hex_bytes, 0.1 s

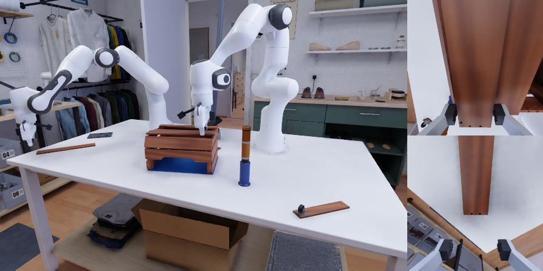R -924 398 1230, 1 100 0, 45 0 -89, 62. L -3 279 997, 4 100 -1, 17 0 99, 49. Camera 468, 0 29 96, 100 1 0

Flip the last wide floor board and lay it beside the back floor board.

8017FB8288008008003AF800800800800800800842
